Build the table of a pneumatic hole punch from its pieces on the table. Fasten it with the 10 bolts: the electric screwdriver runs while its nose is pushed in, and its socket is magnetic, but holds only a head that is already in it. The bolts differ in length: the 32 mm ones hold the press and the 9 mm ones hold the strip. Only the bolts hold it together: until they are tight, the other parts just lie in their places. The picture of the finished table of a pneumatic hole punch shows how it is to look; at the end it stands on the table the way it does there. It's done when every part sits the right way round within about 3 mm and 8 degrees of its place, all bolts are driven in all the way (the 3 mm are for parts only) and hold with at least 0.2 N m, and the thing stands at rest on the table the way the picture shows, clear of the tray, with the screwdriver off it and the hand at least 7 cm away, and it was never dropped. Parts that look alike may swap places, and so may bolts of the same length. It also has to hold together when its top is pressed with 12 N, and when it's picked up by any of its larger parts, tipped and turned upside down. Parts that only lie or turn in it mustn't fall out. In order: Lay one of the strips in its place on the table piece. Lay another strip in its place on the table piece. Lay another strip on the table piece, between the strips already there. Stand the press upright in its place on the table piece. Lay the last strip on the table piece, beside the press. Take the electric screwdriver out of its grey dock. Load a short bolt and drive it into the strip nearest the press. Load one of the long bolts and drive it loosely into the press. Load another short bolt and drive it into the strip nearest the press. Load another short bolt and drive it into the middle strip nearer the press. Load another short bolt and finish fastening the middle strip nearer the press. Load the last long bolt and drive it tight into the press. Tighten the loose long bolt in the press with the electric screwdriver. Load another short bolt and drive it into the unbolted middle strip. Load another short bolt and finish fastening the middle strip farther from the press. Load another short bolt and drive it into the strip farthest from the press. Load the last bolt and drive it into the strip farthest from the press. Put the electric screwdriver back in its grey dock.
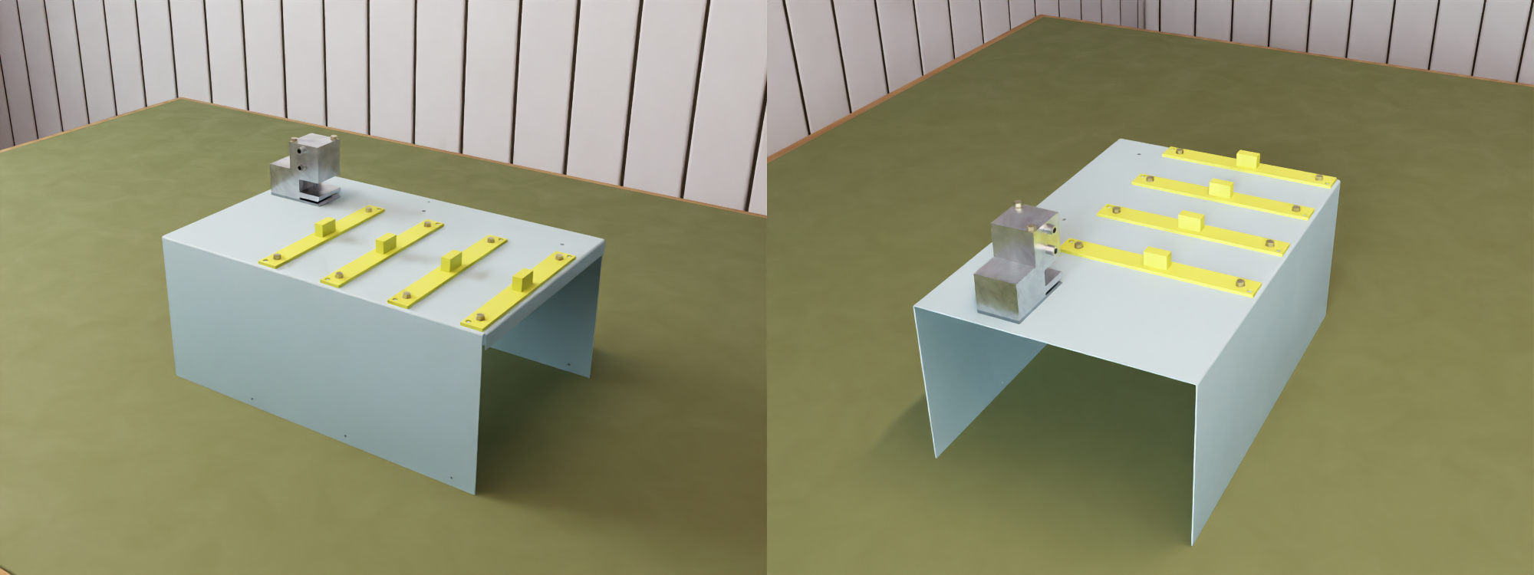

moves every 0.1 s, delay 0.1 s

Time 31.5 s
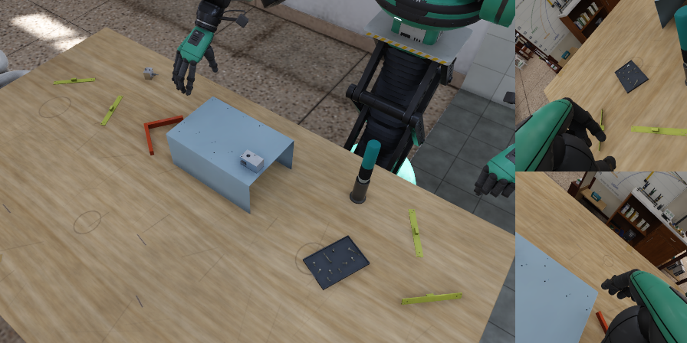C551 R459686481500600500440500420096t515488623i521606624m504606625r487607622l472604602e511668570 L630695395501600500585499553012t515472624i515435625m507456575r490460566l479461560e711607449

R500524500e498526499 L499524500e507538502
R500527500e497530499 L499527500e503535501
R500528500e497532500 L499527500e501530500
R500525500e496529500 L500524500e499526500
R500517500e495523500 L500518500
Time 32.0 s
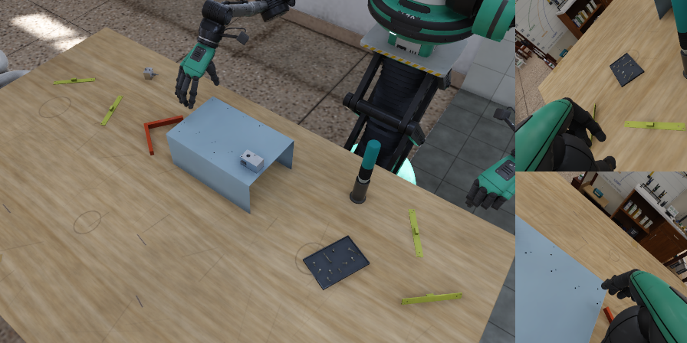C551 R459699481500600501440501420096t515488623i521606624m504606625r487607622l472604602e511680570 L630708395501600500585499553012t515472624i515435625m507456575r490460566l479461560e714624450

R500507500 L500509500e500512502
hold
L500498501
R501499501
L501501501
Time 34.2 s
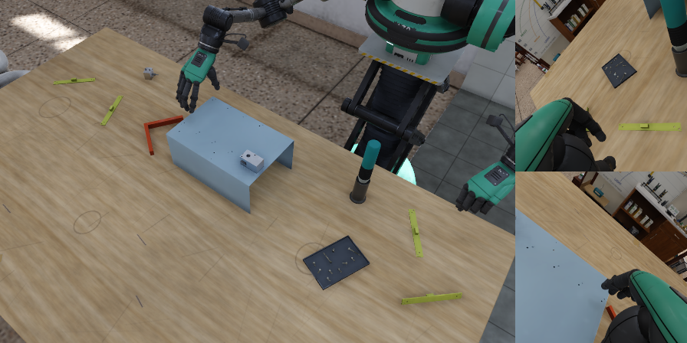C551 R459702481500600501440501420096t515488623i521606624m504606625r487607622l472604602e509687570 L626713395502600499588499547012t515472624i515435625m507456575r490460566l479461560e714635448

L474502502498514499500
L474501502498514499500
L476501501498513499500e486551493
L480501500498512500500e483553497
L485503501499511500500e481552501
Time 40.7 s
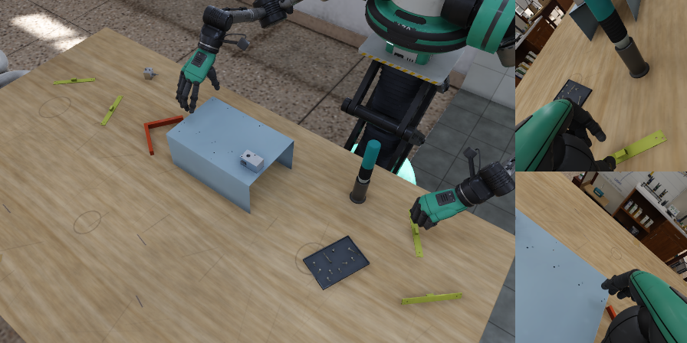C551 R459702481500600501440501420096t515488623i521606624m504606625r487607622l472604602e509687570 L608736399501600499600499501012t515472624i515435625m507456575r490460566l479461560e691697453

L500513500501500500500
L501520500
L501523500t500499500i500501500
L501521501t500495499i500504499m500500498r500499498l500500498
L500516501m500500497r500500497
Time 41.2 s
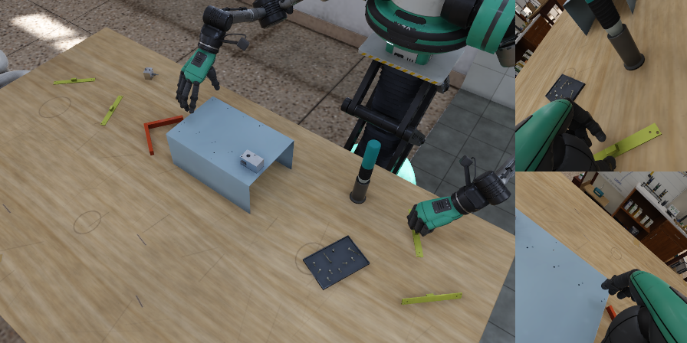C551 R459702481500600501440501420096t515488623i521606624m504606625r487607622l472604602e509687570 L608745399501600500600499501011t515472624i515435625m507456575r490460566l479461560e690699454

L500512500m500500497l501500497
L500508500i500502500m500500497r500500497l501499497
Lt500499500m500500497
L500501500t500499500i500501500m500500497r500499498
Lt500498500i500501500m500500497r500499498l500499499
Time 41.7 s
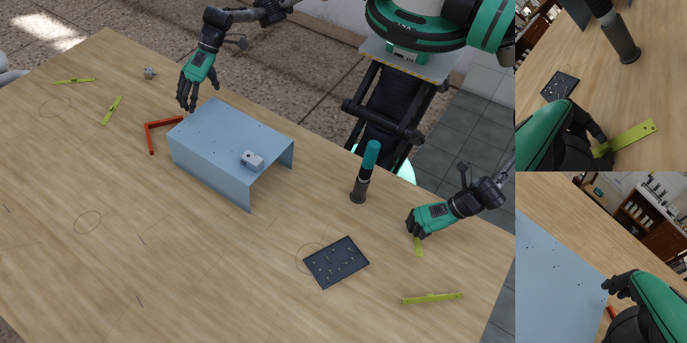C551 R459702481500600501440501420096t515488623i521606624m504606625r487607622l472604602e509687570 L608749399501600500600499501004t515467623i516440624m507456569r490460562l479460555e689700456

hold
Li500501500
L501500500t500499500i500502500
L501499500500500500500t500499500
Lt500499500
Lt500498500i500502500
hold
Li500502500
Lt500498500i500503499
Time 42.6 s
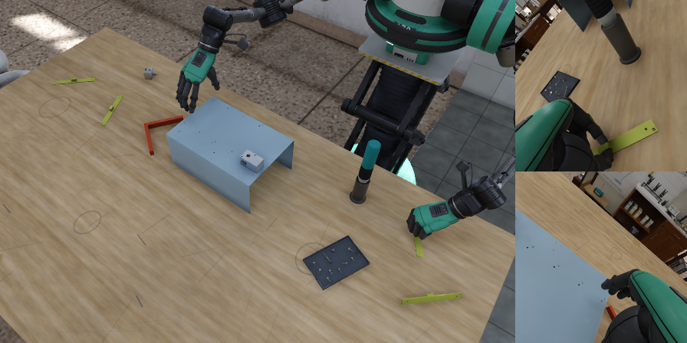C551 R459702481500600501440501420096t515488623i521606624m504606625r487607622l472604602e509687570 L608749399501600500600499501000t515463624i516443625m507456567r490459560l479459555e689700456

hold
hold
Lt500498499
hold
hold
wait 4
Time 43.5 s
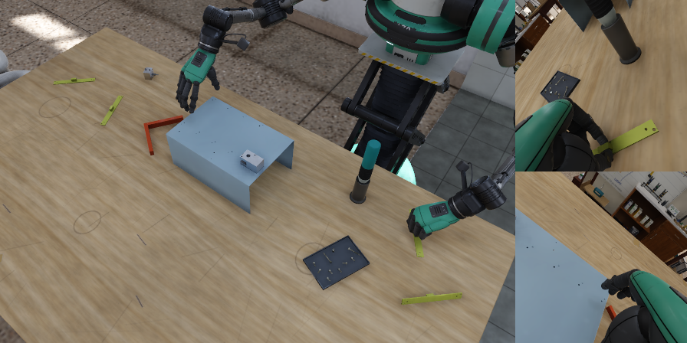C551 R459702481500600501440501420096t515488623i521606624m504606625r487607622l472604602e509687570 L608749399501600500600499501000t516463623i516443624m507456567r490459560l479459555e689700456

Lt500498500
hold
hold
L500498500
L501493500
L501485500
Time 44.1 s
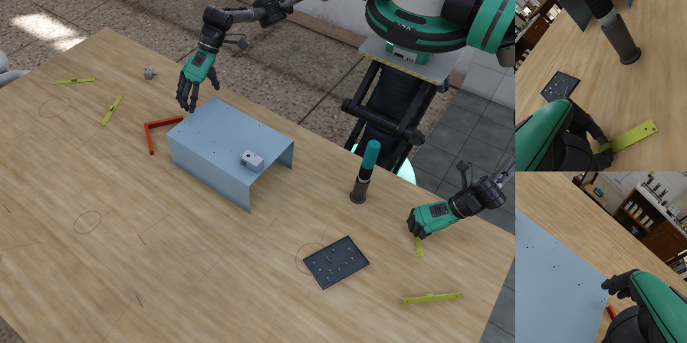C551 R459702481500600501440501420096t515488623i521606624m504606625r487607622l472604602e509687570 L608749399501600500600499501000t515463624i516443624m507456567r490459560l479459555e689700456

L500476500e502497498
L499468501
L499462501
L500457500
L501453500
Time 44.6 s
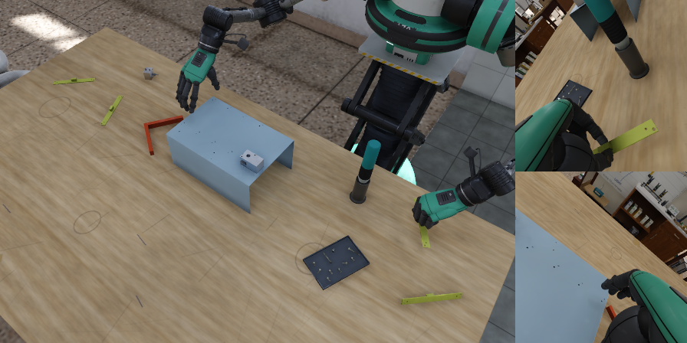C551 R459702481500600501440501420096t515488623i521606624m504606625r487607622l472604602e509687570 L608736399501600499600499501000t515463624i516443624m507456567r490459560l479459555e691698454

L500451500
L499451500
L498450500
L500450501
L501451501
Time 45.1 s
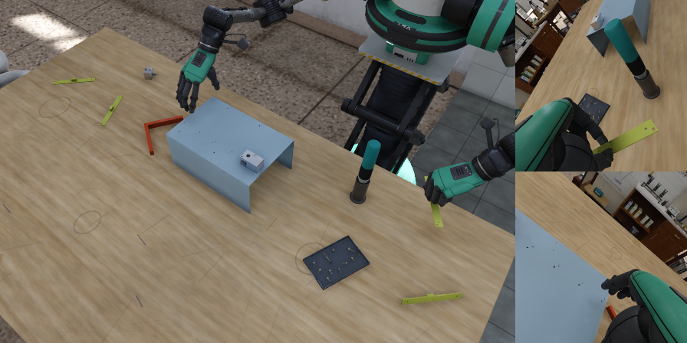C551 R459702481500600501440501420096t515488623i521606624m504606625r487607622l472604602e509687570 L608708399501600499600499501000t515463624i516443624m507456567r490459560l479459555e691691446

L501452500t500497499i500502500
L500453499
L500457499
L500463500i500503499
L500471501
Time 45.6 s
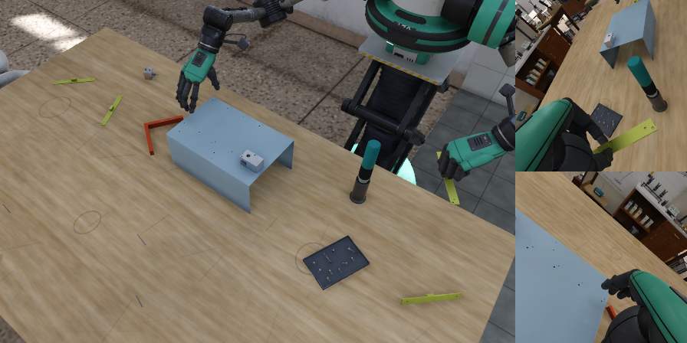C551 R459702481500600501440501420096t515488623i521606624m504606625r487607622l472604602e509687570 L608684399501600499600499501000t515462623i516442625m507456567r490459560l479459555e687683438

L500480501
L500490500
L500497500
hold
hold
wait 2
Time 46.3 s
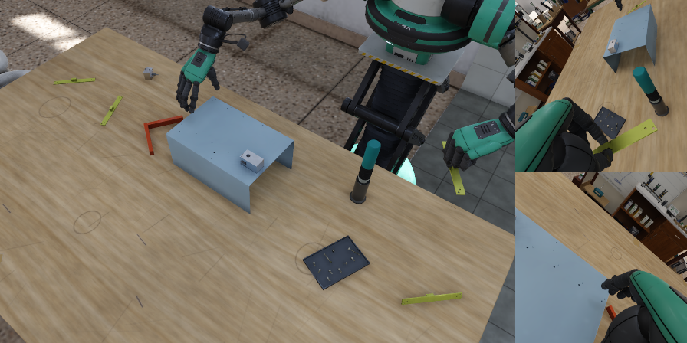C551 R459702481500600501440501420096t515488623i521606624m504606625r487607622l472604602e509687570 L608677399501600500600499501000t515463623i516443625m507456567r490459560l479459555e685679434

B500499500
B501494500
B501487500
B502480500
B502473500
B503465501
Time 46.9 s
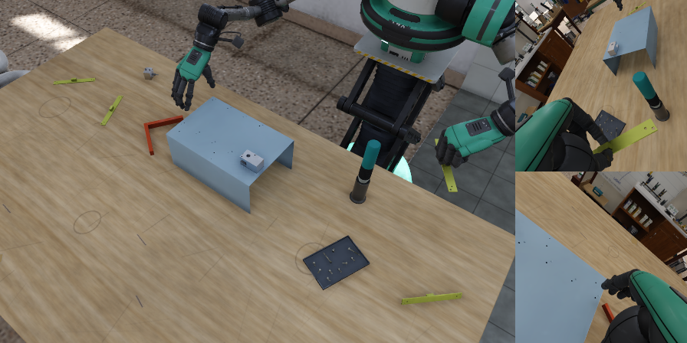C551 R454702484500600501440501420096t515488623i521606624m504606625r487607622l472604602e505687572 L603678402501600500600499501000t515463623i516443625m507456567r490459560l479459555e681679437

B504458501
B505453500
B505448500
B505443501
B505439501
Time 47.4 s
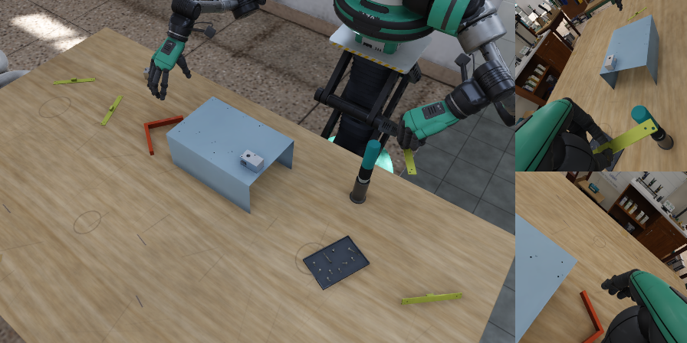C551 R437702494500600501440501420096t515488623i521606624m504606625r487607622l472604602e486687584 L586678413501600500600499501000t515463623i516443625m507456567r490459560l479459555e663679449

B506436501
B506433500
B506431501
B506430501
B507430501
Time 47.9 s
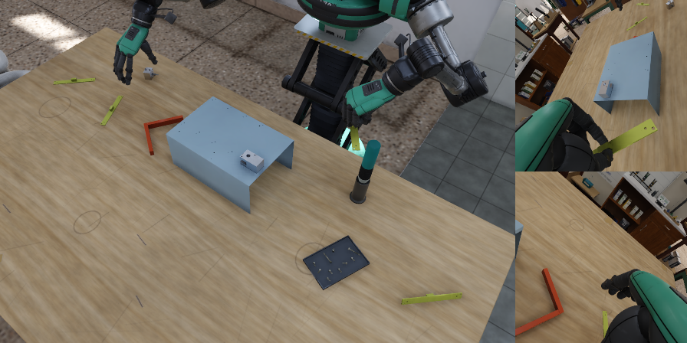C551 R405702514500600501441501420096t515488623i521606624m504606625r487607622l472604602e458687601 L554678433501600500600499502000t515463623i516443625m507456567r490459560l479459555e634679467

B507431500
B506433500
B506436501
B505439501
B505442501
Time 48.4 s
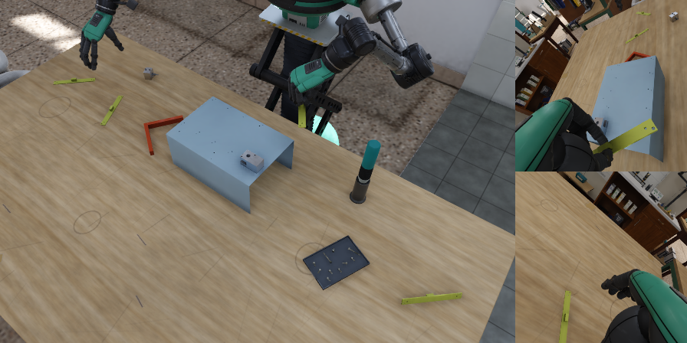C551 R375702532500600501441501419096t515488623i521606624m504606625r487607622l472604602e427687619 L525677451501600500600499502000t515463623i516443625m507456567r490459560l479459555e604679485

B505447500
B505453500
B504459500
B503465501
B502472501
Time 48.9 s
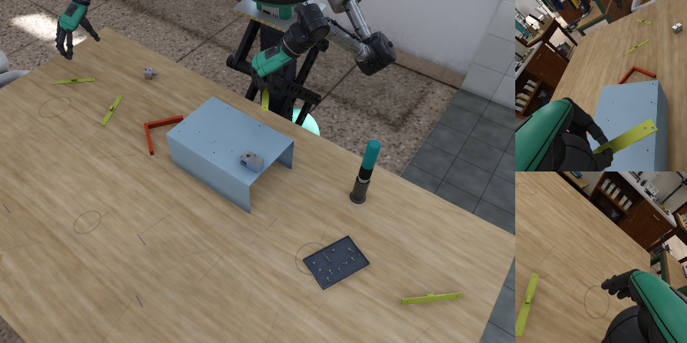C551 R354702544500600501441501419096t515488623i521606624m504606625r487607622l472604602e405687633 L503677464501600500600499502000t515463623i516443625m507456567r490459560l479459555e582679499

B502479500
B501486500
hold
hold
hold
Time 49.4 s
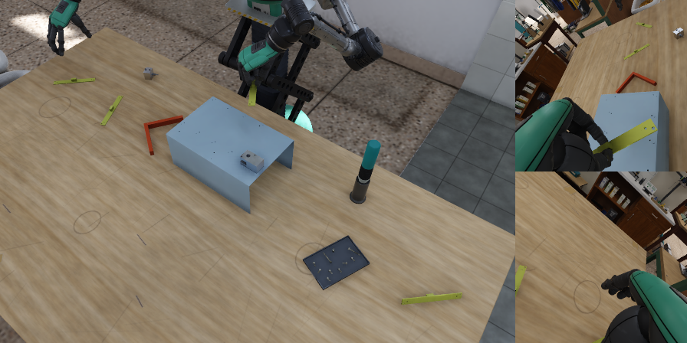C551 R347702549500600501441501419096t515488623i521606624m504606625r487607622l472604602e396687638 L497677468501600500600499502000t515463623i516443625m507456567r490459560l479459555e574679504

hold
hold
hold
hold
hold
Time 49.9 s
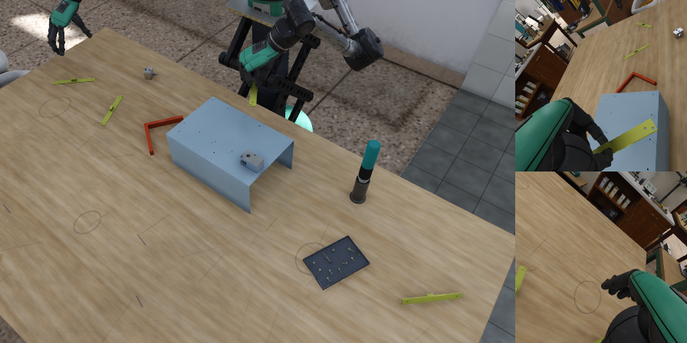C551 R347702548500600501441501419096t515488623i521606624m504606625r487607622l472604602e396687638 L497677468501600500600499502000t515463623i516443625m507456567r490459560l479459555e574679504

hold
hold
hold
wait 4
L499501500500501500500
L497505500500503500500
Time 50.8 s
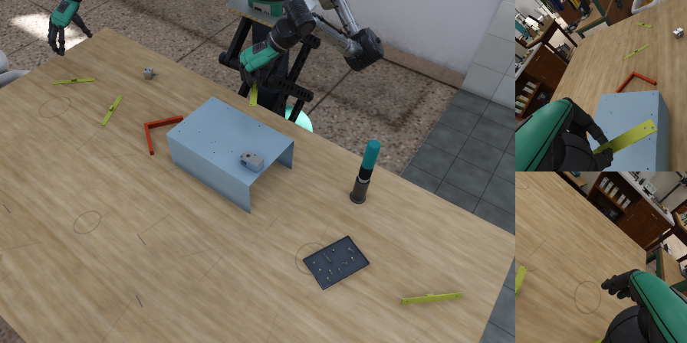C551 R348702548500600501441501419096t515488623i521606624m504606625r487607622l472604602e397687638 L497678468501600500600499502000t515463623i516443625m507456567r490459560l479459555e574679504

L493511499500507500500
L487519498500512500500
L482526497500516500500
L478532497500519500500
L476535498499522500500
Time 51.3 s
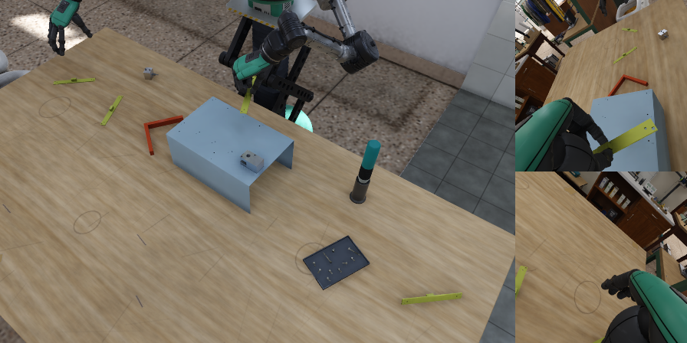C551 R348702548500600501441501419096t515488623i521606624m504606625r487607622l472604602e397687638 L492685467501600500599499486000t515463623i516443625m507456567r490459560l479459555e569682504

L476537498499523500500
L477537498499521500500
L481536499500517500500
L486531499500513500500
L492522499499507501500
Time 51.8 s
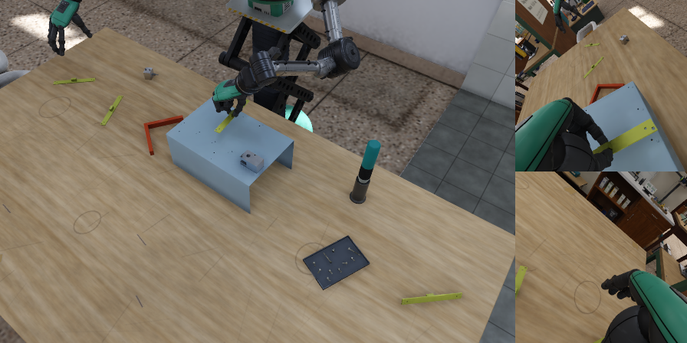C551 R348702548500600501441501419096t515488623i521606624m504606625r487607622l472604602e397687638 L481704466501600499587499451000t515463623i516443625m507456567r490459560l479459555e557685502

L497514500
L500507501
L500502501500500500500
L500499500
hold
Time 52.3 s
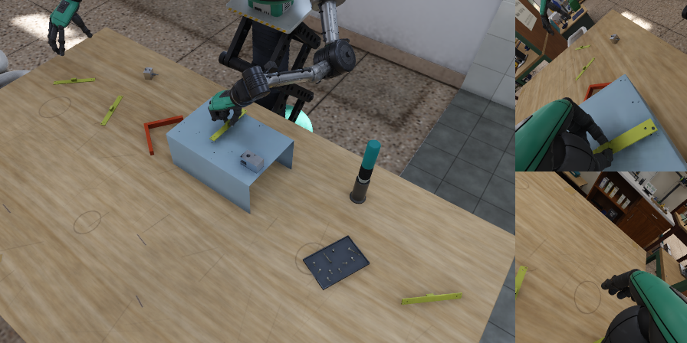C551 R348702548500600501441501419096t515488623i521606624m504606625r487607622l472604602e397687638 L479711466500600499584499446000t515463623i516443625m507456567r490459560l479459555e555687503

hold
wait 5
L500501500t501497499
L502504500498501502500
L503507500496501503500
L503506500
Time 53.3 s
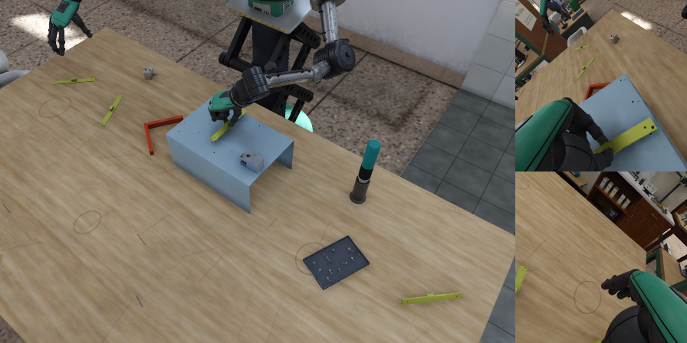C551 R348702548500600501441501419096t515488623i521606624m504606625r487607622l472604602e397687638 L479712466499600498584500445000t516462623i516443625m507456567r490459560l479459555e555687503

L501504500
L500502501
hold
L499500500t500498500
L498500498
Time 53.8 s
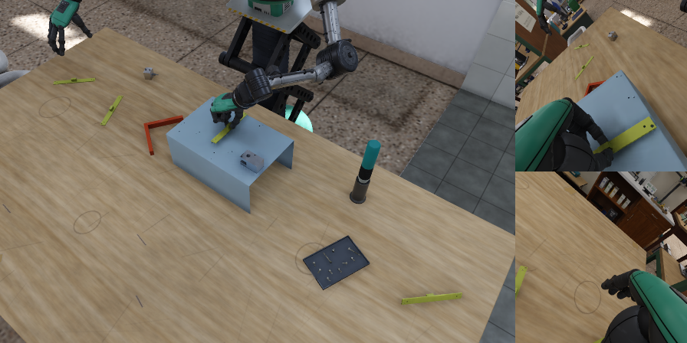C551 R348702548500600501441501419096t515488623i521606624m504606625r487607622l472604602e397687638 L479714466498600495584500445000t516462623i516443625m507456567r490459560l479459555e557688504

L499500499
L500500501t500497499
L501500500
L501500498
L502500498i501503499
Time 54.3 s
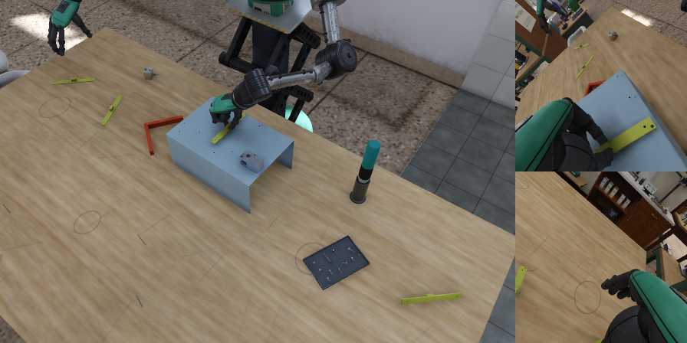C551 R348702548500600501441501419096t515488623i521606624m504606625r487607622l472604602e397687638 L479714466498600495584500445000t516462624i516443625m507456567r490459560l479459555e556688504

L502500500
hold
L500501500i500503499
hold
L500501500
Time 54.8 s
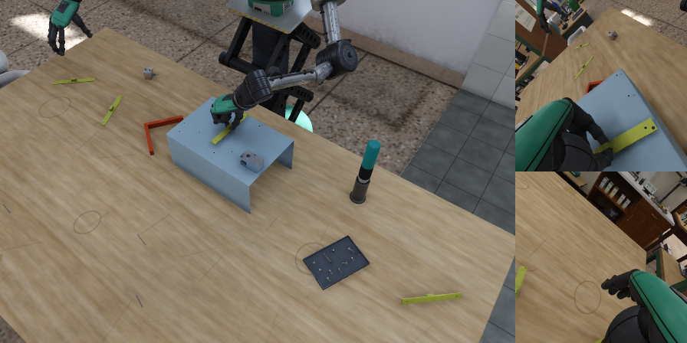C551 R348702548500600501441501419096t515488623i521606624m504606625r487607622l472604602e397687638 L480714465497600495584500445000t516462624i516443625m507456567r490459560l479459555e557688504

L499501501
L498501502
hold
hold
L501500499
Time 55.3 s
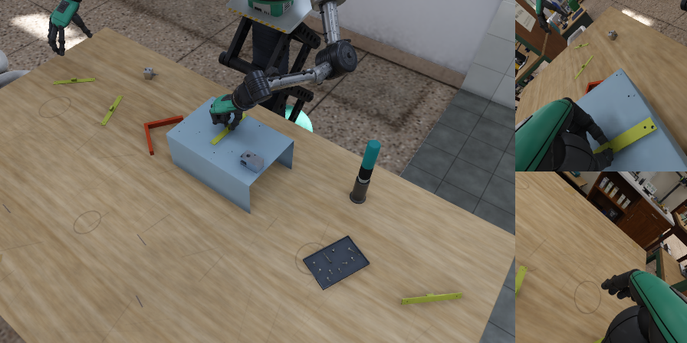C551 R348702548500600501441501419096t515488623i521606624m504606625r487607622l472604602e397687638 L479715466498600495584500445000t516463624i516443625m507456567r490459560l479459555e556688504

L503500498
hold
hold
L500501500
hold
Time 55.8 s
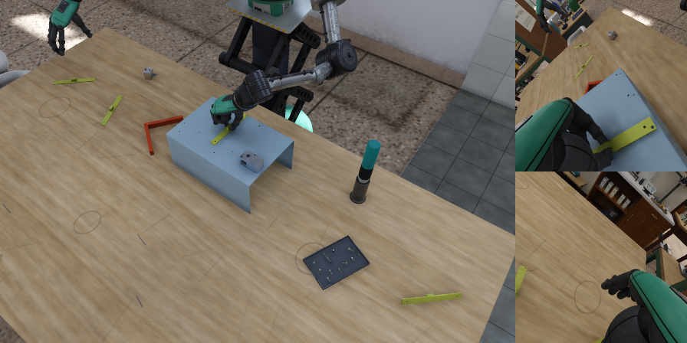C551 R348702549500600501441501419096t515488623i521606624m504606625r487607622l472604602e396687638 L479715465497600495584500445000t516462623i516442625m507456567r490459560l479459555e557688504

hold
L500500500
hold
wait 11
L501499499
hold
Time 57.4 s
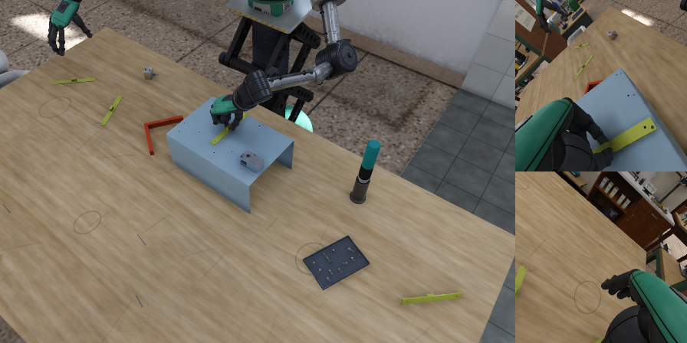C551 R348702548500600501441501419096t515488623i521606624m504606625r487607622l472604602e397687638 L479715465497600495584500445000t516462623i516442625m507456567r490459560l479459555e557688504

L501500499
hold
L499500500
L498500501
hold
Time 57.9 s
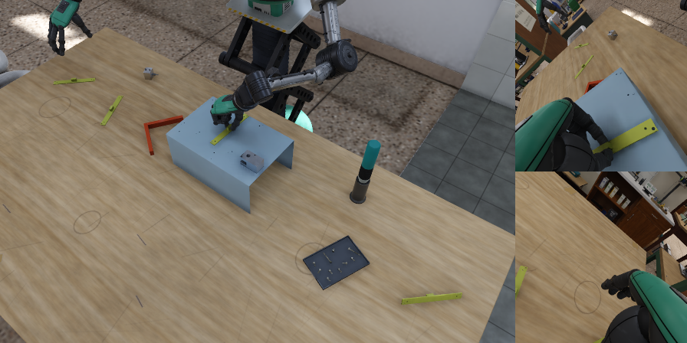C551 R348702548500600501441501419096t515488623i521606624m504606625r487607622l472604602e397687638 L479715465497600495584500445000t516462623i516442625m507456567r490459560l479459555e556688504

hold
hold
L501501499
hold
hold
L500501500t500497499
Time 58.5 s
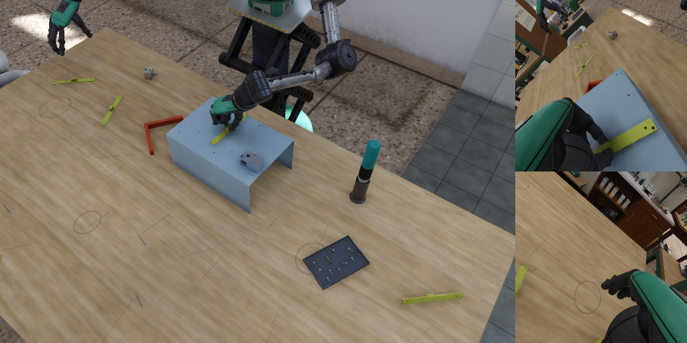C551 R348702548500600501441501419096t515488623i521606624m504606625r487607622l472604602e397687638 L479715465497600495584500445000t516462623i516443625m507456567r490459560l479459555e556688504

hold
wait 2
Lt500499500i500502500
Lt500499500i500501500
Lt500501500i500499500
Lt500502500i500498500
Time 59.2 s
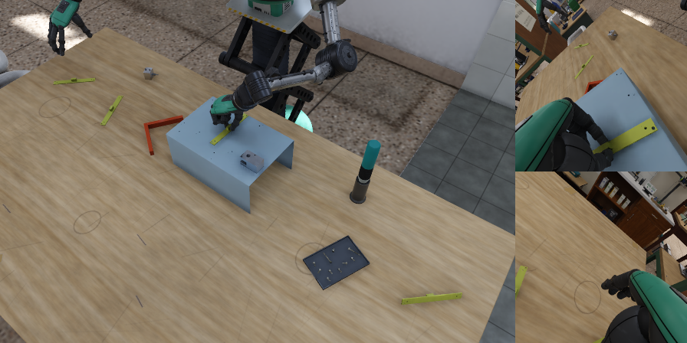C551 R348702548500600501441501419096t515488623i521606624m504606625r487607622l472604602e397687638 L479715465497600495584500445000t516463624i516443625m507456567r490459560l479459555e556688504

Lt500503500i500497500
hold
L500500500t500502500i499497500
hold
L500496500t500501500
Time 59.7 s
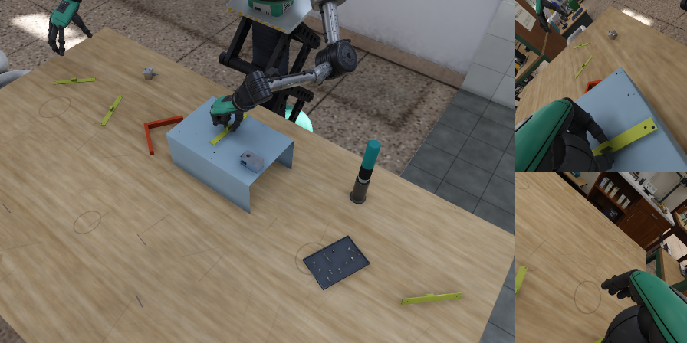C551 R348702548500600501441501419096t515488623i521606624m504606625r487607622l472604602e397687638 L479715465498600495584500445003t515466624i516440625m507456567r490459560l479459555e556688504

L500489500t500502500i500499500m500500501r500500501l500500501
L498481498t500504500i500497500m500500502r500500502l500500502
L495475492t500504500m500499503r500501504
L491473484t500504501m499499503
L486476478m499500502r500501503l500500502
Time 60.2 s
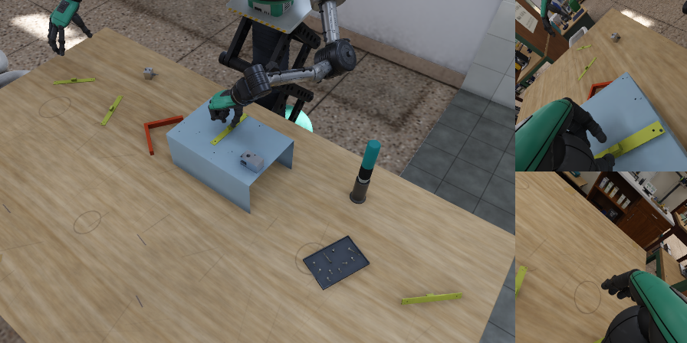C551 R348702548500600501441501419096t515488623i521606624m504606625r487607622l472604602e397687638 L478709464497600495584500445008t515469624i516436625m507456569r490459562l478459556e554686502

L485481478m500500502r500500502
L487486482i500499500m500500502
L492491488m500500502l500501501
hold
Lm500501501
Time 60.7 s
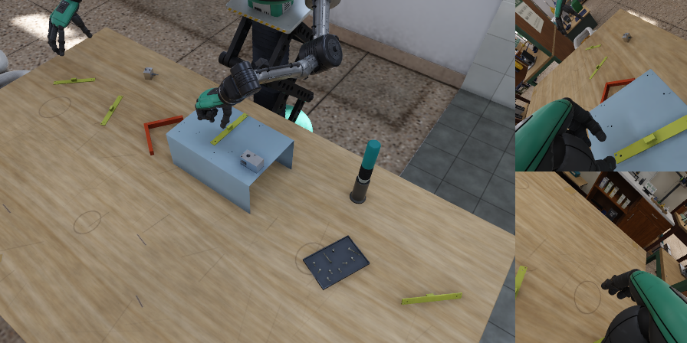C551 R347702548500600501441501419096t515488623i521606624m504606625r487607622l472604602e397687638 L472700454498600496584500445012t515472625i516435625m506456572r490460566l478460558e543677497

L500499500m500501501l501501501
hold
Lm500500501
hold
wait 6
L501502502
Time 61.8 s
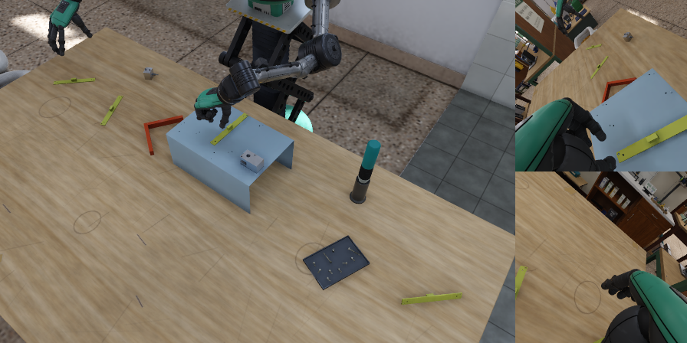C551 R348702548500600501441501419096t515488623i521606624m504606625r487607622l472604602e397687638 L472699454497600495584500445012t515472625i516434625m506456574r490460566l479461560e543677497

L503506506
L507510511501500499500
L510514516
L511517518502500499500
L512519519502500498500
